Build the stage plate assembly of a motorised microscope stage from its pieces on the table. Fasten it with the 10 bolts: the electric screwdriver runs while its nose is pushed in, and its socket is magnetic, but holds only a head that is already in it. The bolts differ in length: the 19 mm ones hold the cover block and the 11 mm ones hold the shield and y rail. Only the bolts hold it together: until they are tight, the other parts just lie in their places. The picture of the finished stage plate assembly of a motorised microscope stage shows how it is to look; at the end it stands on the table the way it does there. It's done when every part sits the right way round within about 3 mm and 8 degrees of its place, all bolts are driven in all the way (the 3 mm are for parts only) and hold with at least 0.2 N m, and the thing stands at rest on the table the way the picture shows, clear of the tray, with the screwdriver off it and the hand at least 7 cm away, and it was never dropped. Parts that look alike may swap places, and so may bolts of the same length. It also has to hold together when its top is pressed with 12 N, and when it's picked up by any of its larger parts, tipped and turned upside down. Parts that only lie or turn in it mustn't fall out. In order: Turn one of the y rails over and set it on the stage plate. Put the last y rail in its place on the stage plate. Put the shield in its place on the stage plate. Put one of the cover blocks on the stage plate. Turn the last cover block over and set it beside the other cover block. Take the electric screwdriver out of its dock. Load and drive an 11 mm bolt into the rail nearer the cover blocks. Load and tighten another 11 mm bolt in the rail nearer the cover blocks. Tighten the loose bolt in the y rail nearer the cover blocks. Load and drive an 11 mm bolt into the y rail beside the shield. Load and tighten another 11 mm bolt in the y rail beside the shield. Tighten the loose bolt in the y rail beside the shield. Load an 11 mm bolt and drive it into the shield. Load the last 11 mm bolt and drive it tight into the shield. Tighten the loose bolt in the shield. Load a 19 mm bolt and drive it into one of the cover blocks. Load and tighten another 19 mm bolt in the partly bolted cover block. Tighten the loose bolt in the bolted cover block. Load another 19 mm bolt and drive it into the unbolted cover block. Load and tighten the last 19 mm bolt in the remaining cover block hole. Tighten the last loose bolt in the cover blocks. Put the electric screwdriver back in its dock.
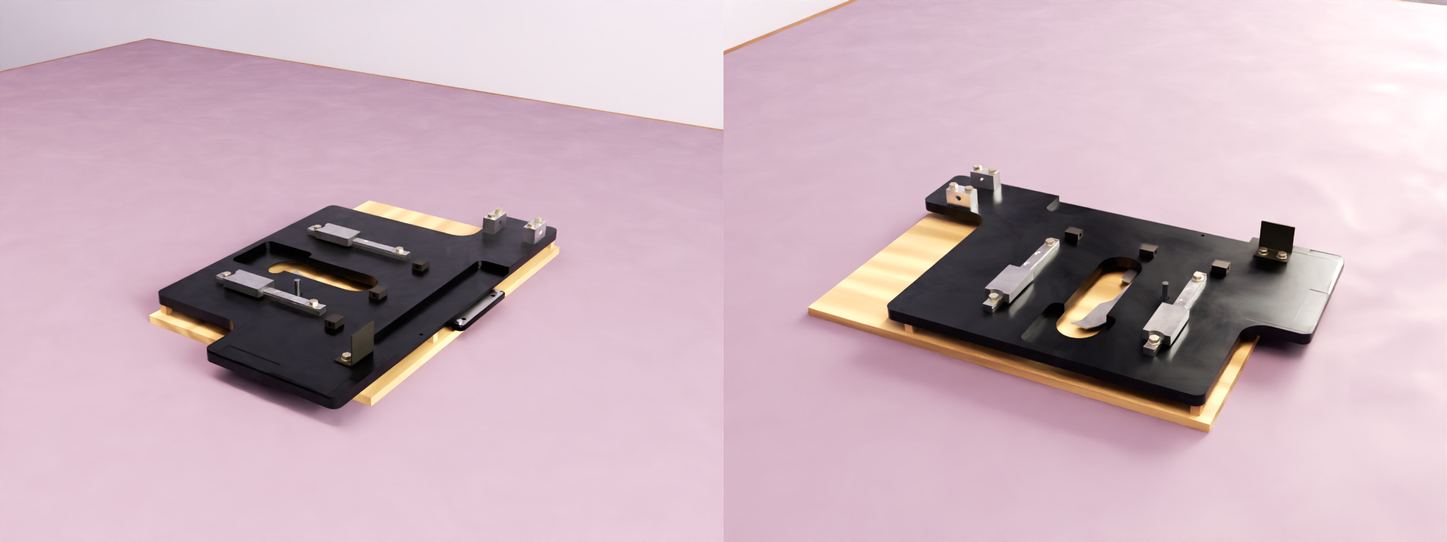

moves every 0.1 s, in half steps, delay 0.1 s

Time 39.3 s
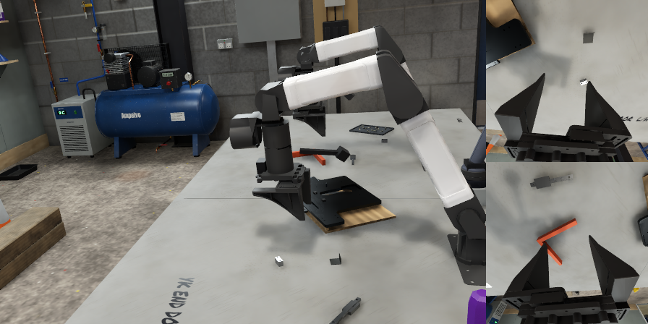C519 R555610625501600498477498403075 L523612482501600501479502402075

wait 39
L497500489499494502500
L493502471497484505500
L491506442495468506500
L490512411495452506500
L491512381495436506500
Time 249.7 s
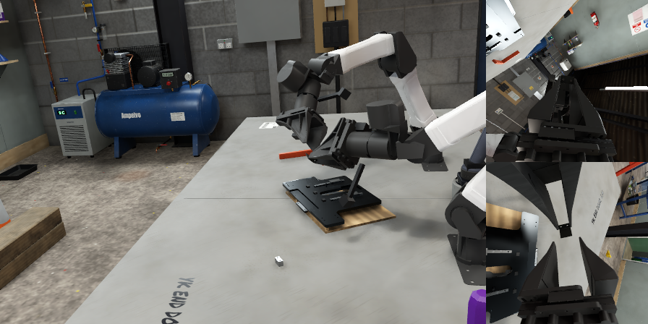C519 R532587523473565429436433463042 L534590515433507574439437452023

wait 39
R488518489500500500500
R490524482
R489530476501498498500
R487534471
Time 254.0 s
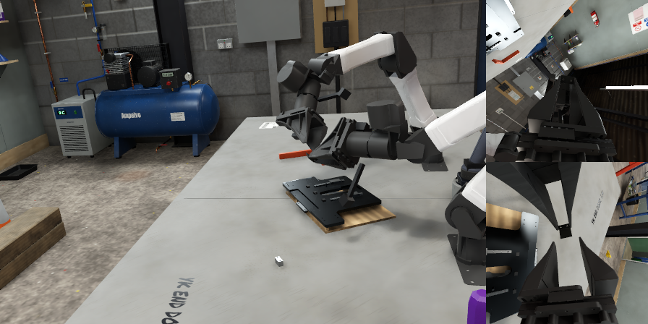C519 R532587523473565429436433463042 L534590515434507575440436452023

R484534469
R483528472
R482518476501500502500
R484510480
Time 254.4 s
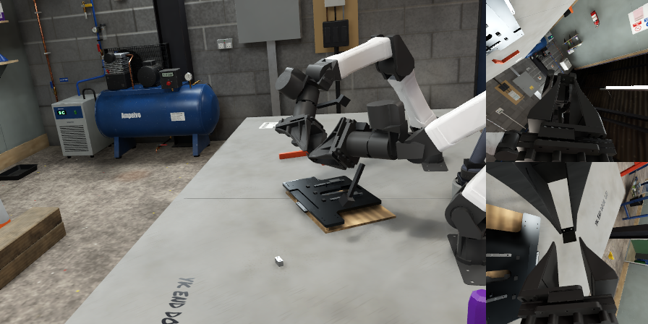C519 R531592520476566429435434461042 L534590515434507575439436452023

hold
hold
hold
hold
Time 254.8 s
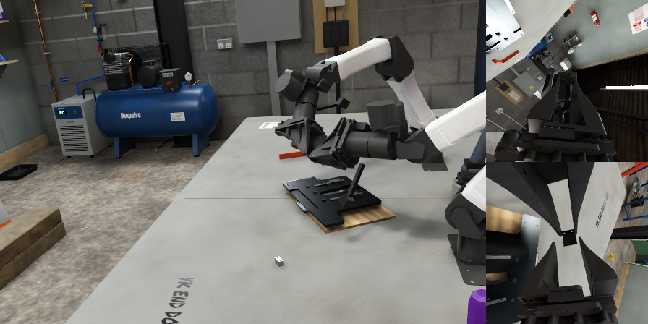C519 R531592519476566429435434461042 L534590515434507575439436452023

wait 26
R486504489499500502500
R488502489496498501500
R488500489494496502500
R490500488
R492500488494496502500
hold
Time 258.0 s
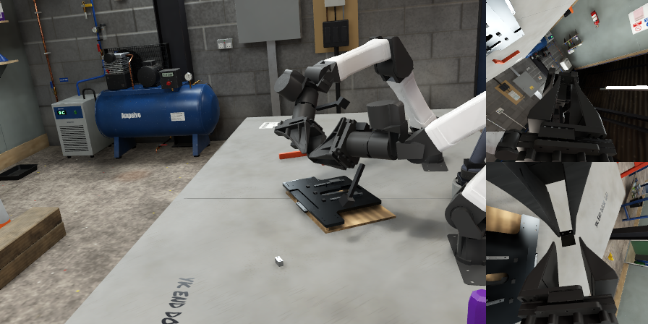C519 R531592519476566428436434461042 L534590515434507575439436452023

R492498488
hold
hold
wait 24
R493502490494496502476
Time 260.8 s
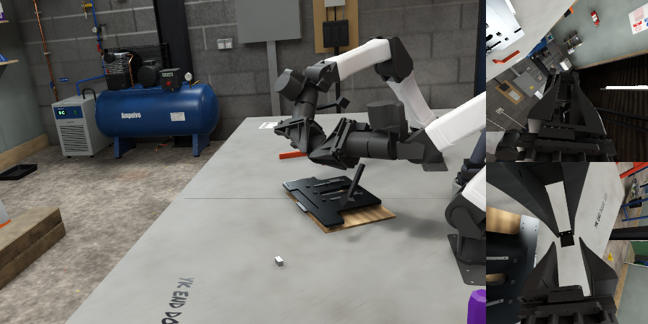C519 R531592519476565428436434461042 L534590515434507575439436452023

hold
hold
hold
hold
R493504490496496501494
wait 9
L506494505502504506515
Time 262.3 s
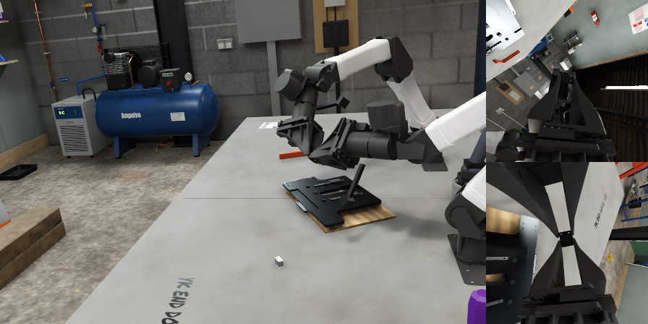C519 R531592519476565428436434461022 L534590515434507575439436452023

L506494505502504506509
R493502490
hold
hold
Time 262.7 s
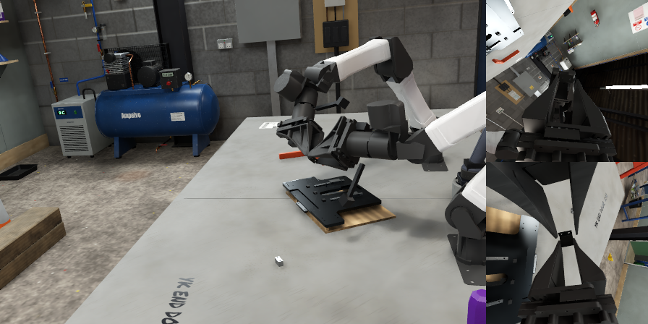C519 R531592519476565428436434461022 L534590515434506575440436452032

hold
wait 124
L510498497499504502500
R498502494498498501500 L520506482496502499500
R499502496 L523506460498498494503
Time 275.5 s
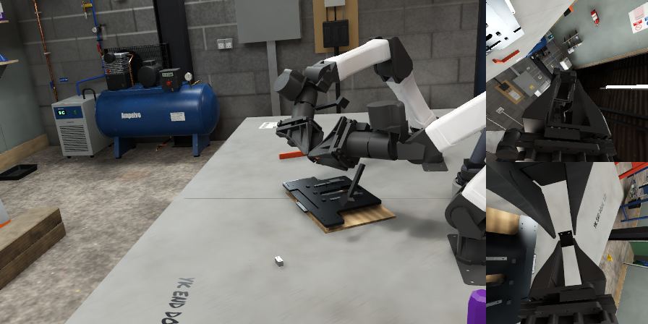C519 R530591518476565428436433461022 L534590515434506575440436452032

L518502434503486482500
R499504504503498503500 L494512418509470466500
R499506523512496513500 L457540421514454443500
R497516547525490526500 L427562430522442427500
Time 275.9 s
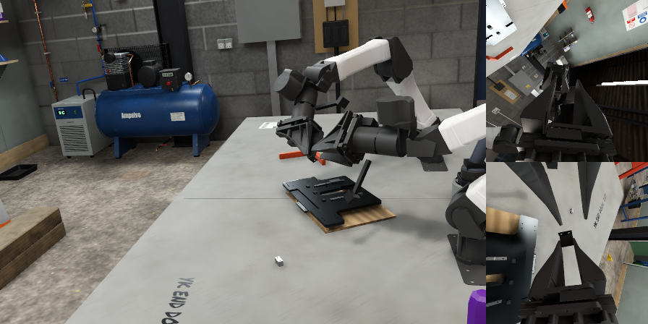C519 R530591519476565428436433461022 L535585508430503571444437447035

R492536569539482540500 L400566432528430420500
R488554593554474553500 L390564427534420425500
R483566616566468560500 L394570419537412430500
R482570633576460565500 L398574412539406436500
